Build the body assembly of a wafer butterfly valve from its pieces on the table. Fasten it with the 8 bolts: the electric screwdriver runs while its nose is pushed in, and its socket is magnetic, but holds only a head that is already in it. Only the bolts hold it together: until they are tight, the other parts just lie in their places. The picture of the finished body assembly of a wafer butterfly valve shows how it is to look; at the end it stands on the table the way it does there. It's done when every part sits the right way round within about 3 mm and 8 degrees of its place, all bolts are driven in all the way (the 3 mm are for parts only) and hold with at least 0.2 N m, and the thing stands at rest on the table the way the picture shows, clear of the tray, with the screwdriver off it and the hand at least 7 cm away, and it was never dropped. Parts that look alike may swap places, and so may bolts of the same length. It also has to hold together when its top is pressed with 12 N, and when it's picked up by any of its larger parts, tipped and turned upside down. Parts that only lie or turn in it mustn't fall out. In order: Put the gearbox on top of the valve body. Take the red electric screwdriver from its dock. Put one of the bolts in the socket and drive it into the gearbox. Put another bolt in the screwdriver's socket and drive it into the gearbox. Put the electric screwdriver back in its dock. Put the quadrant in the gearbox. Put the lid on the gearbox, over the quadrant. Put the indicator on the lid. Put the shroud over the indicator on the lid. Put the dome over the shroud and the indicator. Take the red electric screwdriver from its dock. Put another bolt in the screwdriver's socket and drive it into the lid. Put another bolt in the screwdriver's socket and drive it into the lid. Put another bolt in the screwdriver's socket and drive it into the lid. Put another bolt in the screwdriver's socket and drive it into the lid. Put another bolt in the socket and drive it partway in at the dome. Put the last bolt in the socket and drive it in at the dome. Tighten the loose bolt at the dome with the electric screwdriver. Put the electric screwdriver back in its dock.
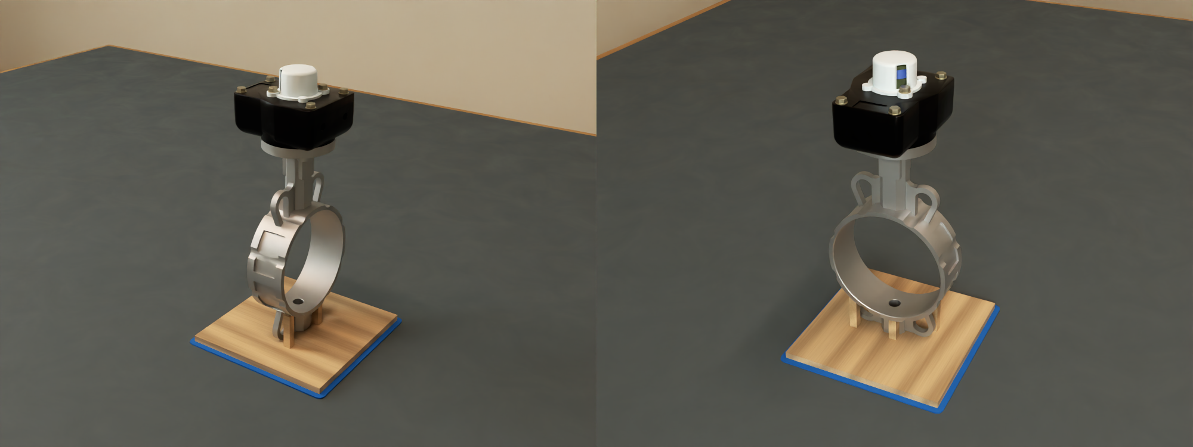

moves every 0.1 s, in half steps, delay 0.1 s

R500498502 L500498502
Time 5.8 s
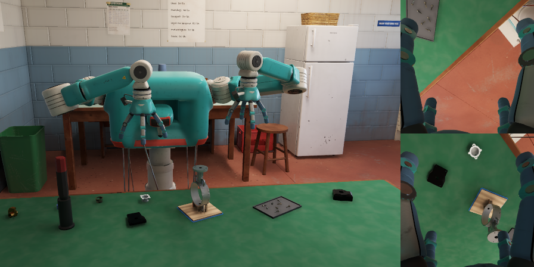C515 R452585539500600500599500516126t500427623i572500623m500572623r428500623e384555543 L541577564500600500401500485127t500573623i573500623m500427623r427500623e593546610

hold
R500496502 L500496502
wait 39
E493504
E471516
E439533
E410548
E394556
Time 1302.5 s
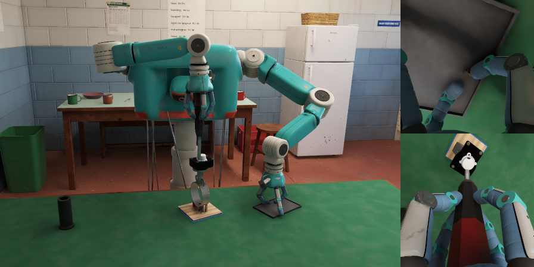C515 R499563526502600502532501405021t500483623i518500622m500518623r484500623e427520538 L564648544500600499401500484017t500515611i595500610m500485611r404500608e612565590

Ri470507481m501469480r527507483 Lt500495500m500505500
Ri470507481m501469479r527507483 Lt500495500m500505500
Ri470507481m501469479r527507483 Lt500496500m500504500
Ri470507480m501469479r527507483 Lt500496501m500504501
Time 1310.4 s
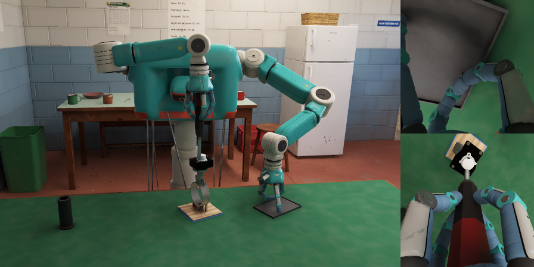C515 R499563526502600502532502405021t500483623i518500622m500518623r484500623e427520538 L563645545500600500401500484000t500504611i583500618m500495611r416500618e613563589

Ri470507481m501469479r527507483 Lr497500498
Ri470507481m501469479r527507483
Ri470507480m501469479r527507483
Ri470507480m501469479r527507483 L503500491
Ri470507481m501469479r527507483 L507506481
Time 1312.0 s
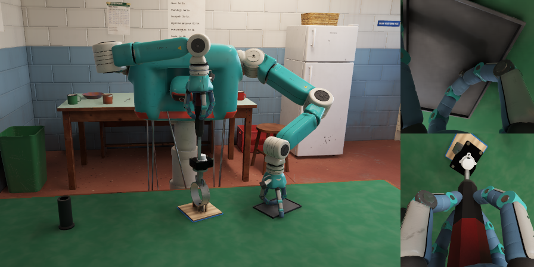C515 R499563526502600502532502405021t500483623i518500622m500518623r484500623e427520538 L565648541500600500401500484000t500504611i586500616m500495611r413500616e611565588

Ri470507481m501469479r527507483 Lt500500498i504500497m500502497r496500497
Ri470507481m501469479r527507483 Lt500505499i507500495m500497499r494500495
Ri470507480m501469479r527507483 Lt500507500m500494500r492500493
Ri470507480m501469479r527507483 Li507500494m500493501
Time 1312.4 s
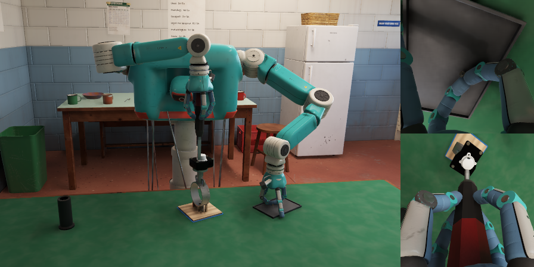C515 R499563526502600502532502405021t500483623i518500622m500518623r484500623e427520538 L565648541500600500401500484000t500506610i590500614m500495610r409500613e611565588

Ri470507480m501469479r527507483 Lt500504501i503500497
Ri470507481m501469479r527507483 Li503500497
Ri470507481m501469479r527507483
Ri470507480m501469479r527507483
Ri470507480m501469479r527507483
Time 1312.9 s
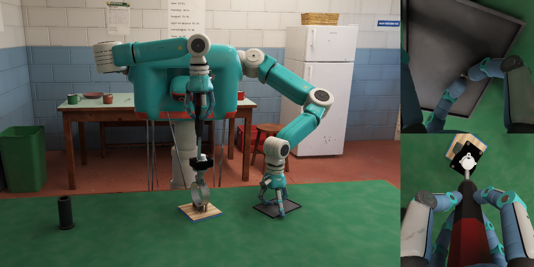C515 R499563526502600502532502405021t500483623i518500622m500518623r484500623e427520538 L565648541500600500401500484010t500511611i593500611m500489611r404500608e611565588

Ri470507480m501469479r527507483
Ri470507481m501469479r527507483
Ri470507481m501469479r527507483
Ri470507480m501469479r527507483
Ri470507480m501469479r527507483 L500494502
Ri470507480m501469479r527507483 L501488504
Ri470507480m501469479r527507483 L499482504
Ri470507480m501469479r527507483 L499480506
Ri470507480m501469479r527507483 L499484506
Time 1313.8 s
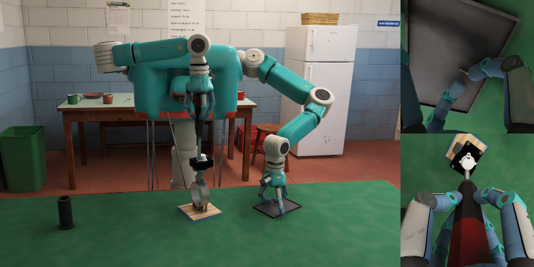C515 R499563526502600502532502405021t500483623i518500622m500518623r484500623e427520538 L564645542500600500401500484010t500511611i593500611m500489611r404500608e612563589

Ri470507480m501469479r527507483 L499490504
Ri470507480m501469479r527507483
Ri470507480m501469479r527507483
Ri470507480m501469479r527507483
Ri470507480m501469479r527507483
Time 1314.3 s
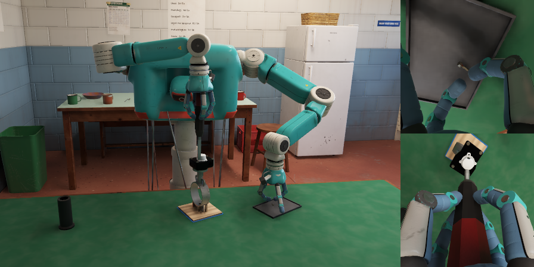C515 R499563526502600502532502405021t500483623i518500622m500518623r484500623e427520538 L564644543500600500401500484010t500511611i593500611m500489611r404500608e613563589

Ri470507480m501469479r527507483
Ri470507480m501469479r527507483
Ri470507480m501469479r527507483
Ri470507480m501469479r527507483
Ri470507480m501469479r527507483
Ri470507480m501469479r527507483
Ri470507480m501469479r527507483
Ri470507480m501469479r527507483
Ri470507480m501469479r527507483
Ri470507480m501469479r527507483
Ri470507480m501469479r527507483
Ri470507480m501469479r527507483
Ri470507480m501469479r527507483
Ri470507480m501469479r527507483
Ri470507480m501469479r527507483
Ri470507480m501469479r527507483
Ri470507480m501469479r527507483
Ri470507480m501469479r527507483
Ri470507480m501469479r527507483
Ri470507480m501469479r527507483
Ri470507480m501469479r527507483
Ri470507480m501469479r527507483
Ri470507480m501469479r527507483
Ri470507480m501469479r527507483
Ri470507480m501469479r527507483
Ri470507480m501469479r527508483
Ri470507480m501469479r527508483
Ri470507480m501469479r527508483
Ri470507480m501469479r527508483
Ri470507480m501469479r527508483
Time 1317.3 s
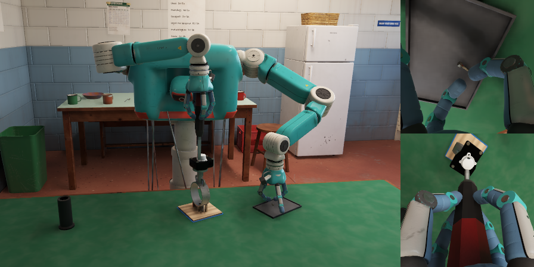C515 R499563526502600502532502405021t500483623i518500622m500518623r484500623e427520538 L564644543500600500401500484010t500511611i593500611m500489611r404500608e613563589

Ri470507480m501469479r527508483
Ri470507480m501469479r527508483
Ri470507480m501469479r527508483
Ri470507480m501469479r527508483
Ri470507480m501469479r527508483
Ri470507480m501469479r527508483
Ri470507480m501469479r527508483
Ri470507480m501469479r527508483
Ri470507480m501469479r527508483
Ri470507480m501469479r527508483
Ri470507480m501469479r527508483
Ri470507480m501469479r527508483
Ri470507480m501469479r527508483
Ri470507480m501469479r527508483
Ri470507480m501469479r527508483
Ri471507480m501469479r527508483
Ri471507481m501469480r527508484
Ri470507481m501469480r527508484
Ri471507481m501469479r527508483 L500500500500502500500
Ri471507481m501469479r527508483 L500510498500504500500
Ri471507481m501469479r527508483 L500516498498506500500
Ri471507481m501469480r527508483 L500516500
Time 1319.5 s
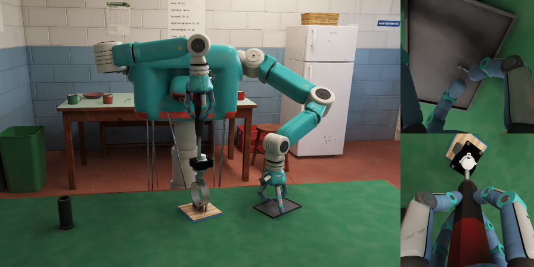C515 R499563526502600502532501405021t500483623i518500622m500518623r484500623e427520538 L564646542500600500401500485010t500511611i593500611m500489611r404500608e612563588

Ri471507481m501469480r527508483 L500510500
Ri471507481m501469479r527508483
Ri471507481m501469479r527508483
Ri471507481m501469480r527508483
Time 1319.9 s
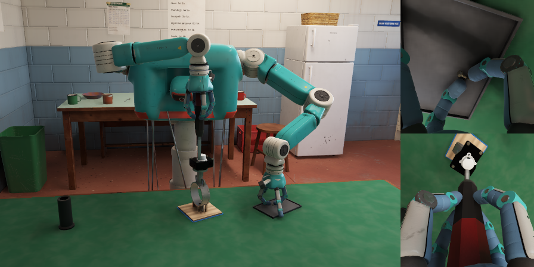C515 R499563526502600502532501405021t500483623i518500622m500518623r484500623e427520538 L564648542500600499401500487009t500511611i593500611m500489611r404500608e612565589

Ri471507481m501469480r527508483
Ri471507481m501469480r527508483
Ri471507481m501469479r527508483
Ri471507481m501469479r527508483
Ri471507481m501469480r527508483 Lt500501501
Ri471507481m501469480r527508483
Ri471507481m501469480r527508483
Ri471507481m501469479r527508483
Ri471507481m501469479r527508483
Ri471507481m501469480r527508483 Lm500499501
Ri471507481m501469480r527508483
Ri471507481m501469480r527508483
Ri471507481m501469479r527508483
Ri471507481m501469479r527508483
Ri471507481m501469480r527508483
Ri471507481m501469480r527508483
Ri471507481m501469480r527508483 Lt500502502m500499502
Ri471507481m501469479r527508483
Ri471507481m501469479r527508483
Ri471507481m501469479r527508483
Ri471507481m501469480r527508483
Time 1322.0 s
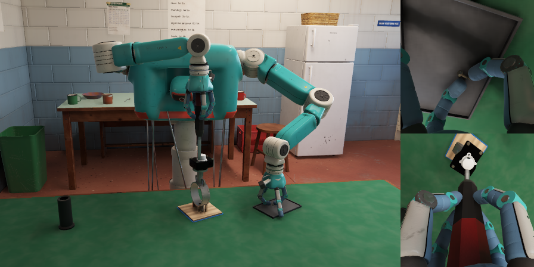C515 R499563526502600502532501405021t500483623i518500622m500518623r484500623e427520538 L564648542500600499401500487009t500511611i593500611m500489611r404500608e612565589

Ri471507481m501469480r527508483
Ri471507481m501469480r527508483
Ri471507481m501469479r527508483
Ri471507481m501469479r527508483
Ri471507481m501469479r527508483
Ri471507481m501469480r527508483 Lm500498501
Ri471507481m501469480r527508483 Lt500501501
Ri471507481m501469479r527508483 L498500500t500495500m500505500
Ri471507481m501469479r527508483
Ri471507481m501469479r527508483 L500502502t500495500
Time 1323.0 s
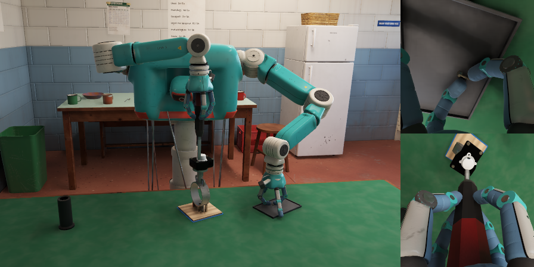C515 R499563526502600502532501405021t500483623i518500622m500518623r484500623e427520538 L564648542500600499401500487006t500509611i593500611m500490611r404500608e612565589

Ri471507481m501469480r527508483 L500502502t500495500m500505500
Ri471507481m501469480r527508483 Lt500498499m500503498
Ri471507481m501469479r527508483 Lt500498498i501500499m500505497r501500501
Ri471507481m501469479r527508483 Li499500500m500505496r502500502
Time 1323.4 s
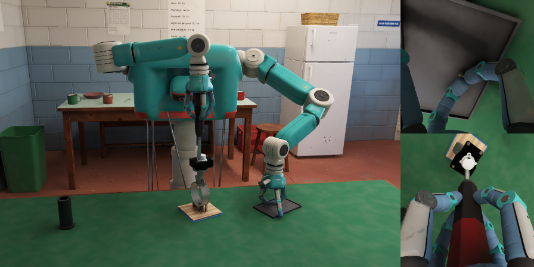C515 R499563526502600502532501405021t500483623i518500622m500518623r484500623e427520538 L564648542500600499401500487000t500506611i593500611m500494611r404500608e612565589

Ri471507481m501469479r527508482
Ri471507481m501469479r527508482 Lr503500503
Ri471507481m501469479r527508482 Li501500499m500504498r504500503
Ri471507481m501469479r527508483 L500496502r504500504
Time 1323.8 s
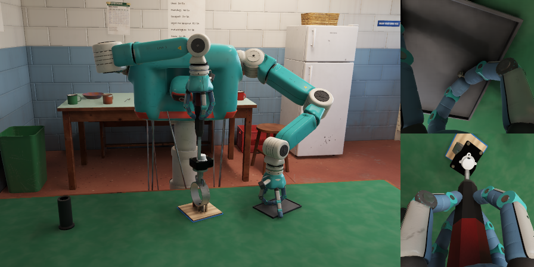C515 R499563526502600502532501405021t500483623i518500622m500518623r484500623e427520538 L564649542500600499401500487000t500506610i590500614m500494610r406500611e611565589

Ri471507481m501469479r527508483 L498488502r505500504
Ri471507481m501469479r527508483 L498480502t500497498m500504497r504500503
Ri471507481m501469479r527508483 L498478500t500496498i501500499m500505496r502500502
Ri471507481m501469479r527508483 L500480500t500495497m500506495r502500502
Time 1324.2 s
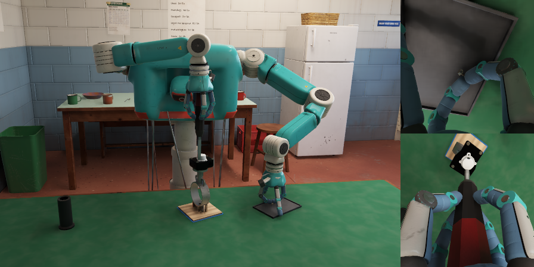C515 R499563526502600502532502405021t500483623i518500622m500518623r484500623e427520538 L564646542500600499401500487000t500506610i589500615m500495610r412500615e612564589

Ri471507481m501469479r527508483 Li501500499m500507495r503500502
Ri471507481m501469479r527508483 L500494500t500495496i501500499m500509494r501500501
Ri471507481m501469479r527508483 Lt500494496i501500499m500510493
Ri471507481m501469479r527508483 Lt500493495i501500499m500510492r498500499
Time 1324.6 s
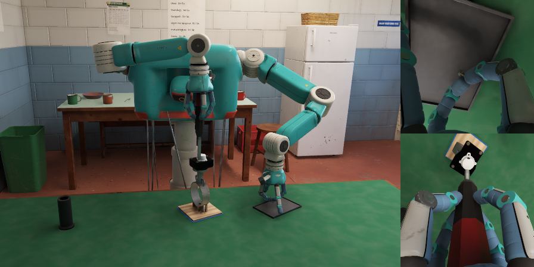C515 R499563526502600502532502405021t500483623i518500622m500518623r484500623e427520538 L564645542500600499401500487000t500505611i586500617m500494611r415500617e613563589

Ri471507481m501469479r527508483 Li501500499m500511491r499500499
Ri471507481m501469479r527508483 Lt500492494m500512490r501500501
Ri471507481m501469479r527508483 Li502500499
Ri471507481m501469479r527508483 Lr503500502
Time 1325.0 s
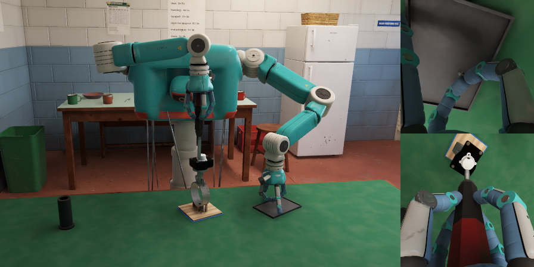C515 R499563526502600502532502405021t500483623i518500622m500518623r484500623e427520538 L564645542500600499401500487000t500505611i583500619m500494611r414500616e613563588

Ri471507481m501469479r527508483 Li502500499m500513490r502500501
Ri471507481m501469479r527508483
Ri471507481m501469479r527508483 Lr502500501
Ri471507481m501469479r527508483 Lr503500502
Ri471507481m501469479r527508483 Lt500492493r504500502
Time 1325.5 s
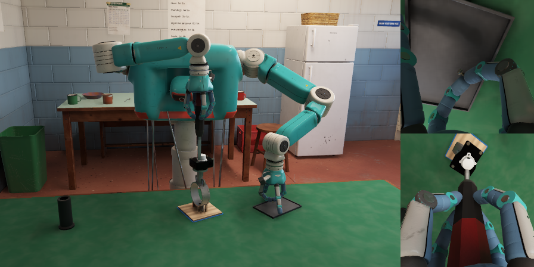C515 R499563526502600502532502405021t500483623i518500622m500518623r484500623e427520538 L564645542500600499401500487000t500505611i585500618m500495611r416500618e613563588

Ri471507481m501469479r527508483
Ri471507481m501469479r527508483
Ri471507481m501469479r527508483 Lr502500501
Ri471507481m501469479r527508483 Lr503500501
Ri471507481m501469479r527508483
Ri471507481m501469479r527508483 Lr503500501
Ri471507481m501469479r527508483 Lr502500501
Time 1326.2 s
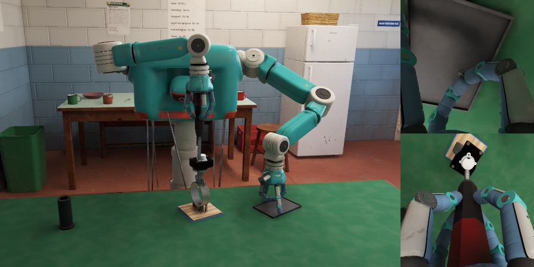C515 R499563526502600502532502405021t500483623i518500622m500518623r484500623e427520538 L564645542500600499401500487000t500505611i585500618m500495611r423500621e613563588

Ri471507481m501469479r527508483
Ri471507481m501469479r527508483
Ri471507481m501469479r527508483
Ri471507481m501469479r527508483
Ri471507481m501469479r527508483
Ri471507481m501469479r527508483
Ri471507481m501469479r527508483
Ri471507481m501469479r527508483
Ri471507481m501469479r527508483 Lm500513489
Ri471507481m501469479r527508483
Ri471507481m501469479r527508483
Ri471507481m501469479r527508483
Ri471507481m501469479r527508483
Ri471507481m501469479r527508483
Ri471507481m501469479r527508483
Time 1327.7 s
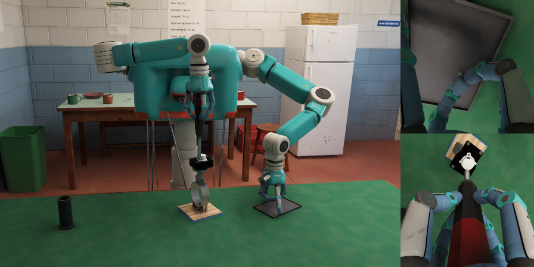C515 R499563526502600502532502405021t500483623i518500622m500518623r484500623e427520538 L564645542500600499401500487000t500505611i585500618m500495611r425500622e613563588

Ri471507481m501469479r527508483
Ri471507481m501469479r527508483
Ri471507481m501469479r527508483
Ri471507481m501469479r527508483
Ri471507481m501469479r527508483
Ri471507481m501469479r527508483
Ri471507481m501469479r527508483
Ri471507481m501469479r527508483
Ri471507481m501469479r527508483
Ri471507481m501469479r527508483
Ri471507481m501469479r527508483
R498494502i471507481m501469479r527508483 L500484502
R500480502i471507481m501469479r527508483 L500460502
R500464502i471507481m501469479r527508483 L496440503494506501500
R502448502i471507481m501469479r527508483 L489432504487518504500
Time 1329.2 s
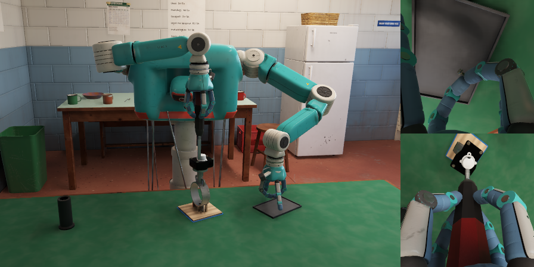C515 R499560526501600503532502405021t500483623i518500622m500518623r484500623e428519538 L564638542500600497401499489000t500505611i585500618m500495611r425500622e615559589

R500452498503500495500i471507481m501469479r527508483 L483440507481526507500
R501464492514502487500i471507481m501469478r527508483 L481452507477528508500
R499482484521504482500i471507481m501469478r527508483 L481462507477528508500
R501502482525506479500i471507482m501469479r527508483 L483462507477530508500
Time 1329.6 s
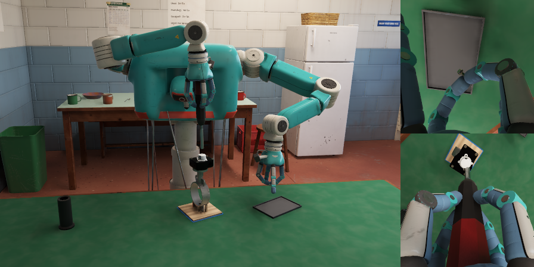C515 R499553524507599509532506405021t500483623i518500622m500518623r484500623e427517538 L560628543493599484400494506000t500505611i585500618m500495611r425500622e619555592

R501514484526506477500i471507481m501469479r527508483 L487462506477530508500t500492494
R500516486528506475500i471507481m501469479r527508483 L487462506477528508500
R499514484528504475500i471507481m501469479r527508483 L485462507477528508500
R499514484528504477500i471507482m501469479r527508483 L483462509475530508500
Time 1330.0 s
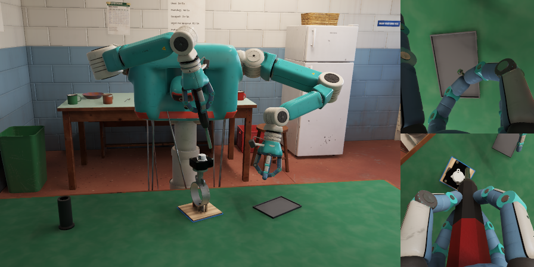C515 R500557521525593528530520407021t500483623i518500622m500518623r484500623e424524537 L557621544483594470405492529000t500505611i585500618m500494611r425500622e623550598

R502514486526504477500i471507482m501469479r527508483 L485462509475530508500
R502516486526506477500i471507482m501469479r527508483 L487464508477530508500
R501516484526506475500i471507481m501469479r527508483 L485462507477530508500
R501518484528506475500i471507481m501469479r527508483 L485462505475528508500
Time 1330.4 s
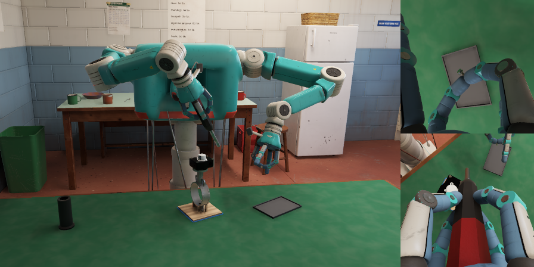C515 R501561517541579545531534411021t500483623i518500622m500518623r484500623e422533537 L554613545469586460414493551000t500505611i585500618m500494611r425500622e627545604

R502518486528504477500i471507481m501469479r527508483 L485462505475528508500
R502516486526504477500i471507481m501469479r527508483 L485464505477530508500
R504514487524506477500i471507481m501469479r527508483 L485464505477530508500
R504514487525504479500i471507481m501469479r527508483 L485462507477528508500
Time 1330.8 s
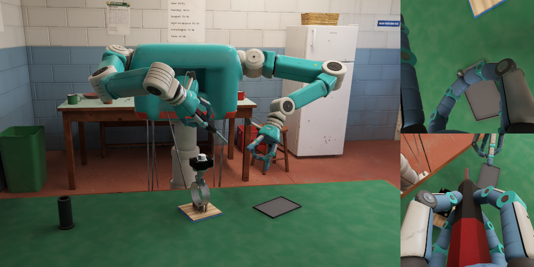C515 R502565514557558558536546419021t500483623i518500622m500518623r484500623e425543539 L549605545453575453430500571000t500505611i585500618m500494611r425500622e629538610

R503510491518502485500i471507481m501469479r527508483 L485462507477528508500
R502502498507502493500i471507481m501469479r527508483 L483464507475530508500
Ri471507481m501469479r527508483 L480466503475530508500
Ri471507481m501469479r527508483 L476468500477528508500
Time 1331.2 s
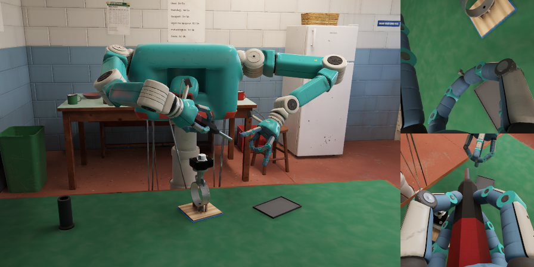C515 R502567512562549562538550422021t500483623i518500622m500518623r484500623e428544539 L545598546439563453446511584000t500505611i585500618m500495611r425500622e630533611

Ri471507481m501469479r527508483 L470476491483522505500
Ri471507481m501469479r527508483 L466488482491512504500
Ri471507481m501469479r527508483 L470496481e490520469
Ri471507481m501469479r527508483 L484498491
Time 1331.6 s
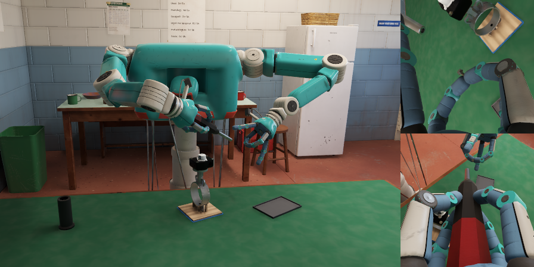C515 R502567512562549562538550422021t500483623i518500622m500518623r484500623e428544539 L539595543432557454455516588000t500505611i585500618m500495611r425500622e629533607

Ri471507481m501469479r527508483
Ri471507481m501469479r527508483
Ri471507481m501469479r527508483
Ri471507481m501469479r527508483
Ri471507481m501469479r527508482
Ri471507481m501469479r527508482
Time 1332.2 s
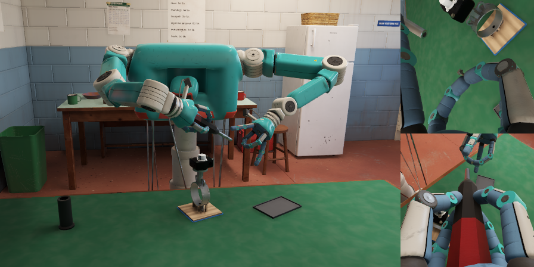C515 R502567512562549562538550422021t500483623i518500622m500518623r484500623e428544539 L538595543432557454455516588000t500505611i585500618m500495611r425500622e628534605

Ri471507481m501469479r527508482
Ri471507481m501469479r527508483
Ri471507481m501469479r527508483
Ri471507481m501469479r527508483
Ri471507481m501469479r527508482 Lt500493494
Ri471507481m501469479r527508482
Ri471507481m501469479r527508483
Ri471507481m501469479r527508483
Ri471507481m501469479r527508483
Ri471507481m501469479r527508482
Ri471507481m501469479r527508482
Ri471507481m501469479r527508482
Ri471507481m501469479r527508483 Lm500513488
Ri471507481m501469479r527508483
Ri471507481m501469479r527508482
Ri471507481m501469479r527508482
Ri471507481m501469479r527508482
Ri471507481m501469479r527508483
Ri471507481m501469479r527508483
Ri471507481m501469479r527508482
Ri471507481m501469479r527508482
Ri471507481m501469479r527508482
Ri471507481m501469479r527508482
Ri471507481m501469479r527508482
Ri471507481m501469479r527508482
Ri471507481m501469479r527508482
Ri471507481m501469479r527508482
Ri471507481m501469479r527508482
Ri471507481m501469479r527508482
Ri471507481m501469479r527508482
Ri471507481m501469479r527508482
Ri471507481m501469479r527508482
Ri471507481m501469479r527508482
Ri471507481m501469479r527508482
Ri471507481m501469479r527508482
Ri471507481m501469479r527508482
Ri471507481m501469479r527508482
Ri471507481m501469479r527508482
Ri471507481m501469479r527508482
Ri471507481m501469479r527508482
Ri471507481m501469479r527508482
Ri471507481m501469479r527508482
Ri471507481m501469479r527508482
Ri471507481m501469479r527508482
Ri471507481m501469479r527508482
Ri471507481m501469479r527508482
Ri471507481m501469479r527508482
Ri471507481m501469479r527508482
Ri471507481m501469479r527508482
Ri471507481m501469479r527508482
R510490508501504508500i471507481m501469479r527508482
R524482518503512520500i471507481m501469479r527508482
R533478525505518528500i471507481m501469479r527508482
